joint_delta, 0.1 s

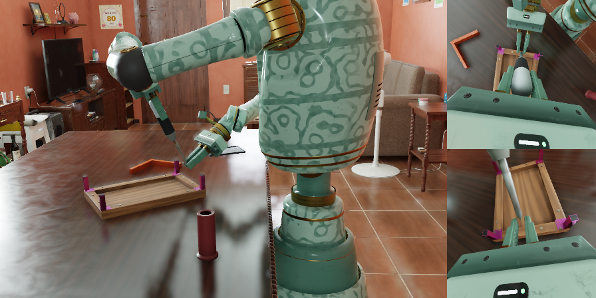R joints 37 32 -84 111 9 -44 -121, 379 31 81, 50 66 -57, 79 -61 -1, 14. L joints 75 36 -72 98 132 -107 -39, 430 99 246, -26 -34 -90, -74 67 -4, 32. Torso joints 370. Base. Camera -227 1250 483, 36 -90 -26, -93 -37 -3

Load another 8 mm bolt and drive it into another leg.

R500500500500500500500499 L501501501500502500500491 B500500500
